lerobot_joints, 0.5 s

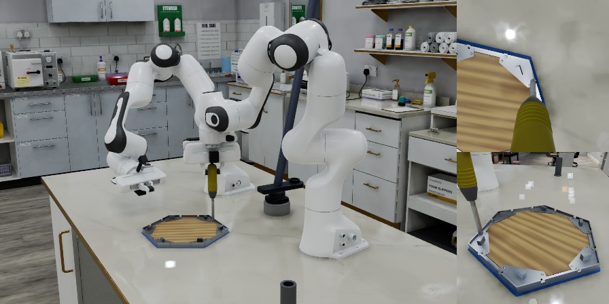R joints -61 40 53 143 47 55 28, 429 -213 105, -20 94 -26, 98 21 0, 2. L joints -55 18 114 150 -25 38 -26, 261 -17 196, 0 -3 -100, -96 28 -1, 34. Camera 1062 1658 707, -45 -86 -23, -89 46 -2
{"right_j1.pos": -61.3, "right_j2.pos": 40.0, "right_j3.pos": 53.4, "right_j4.pos": 143.4, "right_j5.pos": 47.4, "right_j6.pos": 54.9, "right_j7.pos": 28.2, "right_grip.pos": 2, "left_j1.pos": -55.2, "left_j2.pos": 18.2, "left_j3.pos": 114.1, "left_j4.pos": 150.3, "left_j5.pos": -25.0, "left_j6.pos": 38.5, "left_j7.pos": -26.4, "left_grip.pos": 43}

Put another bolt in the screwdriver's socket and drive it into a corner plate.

{"right_j1.pos": -61.3, "right_j2.pos": 40.0, "right_j3.pos": 53.4, "right_j4.pos": 143.4, "right_j5.pos": 47.4, "right_j6.pos": 54.9, "right_j7.pos": 28.2, "right_grip.pos": 0, "left_j1.pos": -56.7, "left_j2.pos": 20.4, "left_j3.pos": 115.9, "left_j4.pos": 149.8, "left_j5.pos": -25.8, "left_j6.pos": 40.9, "left_j7.pos": -25.6, "left_grip.pos": 34}
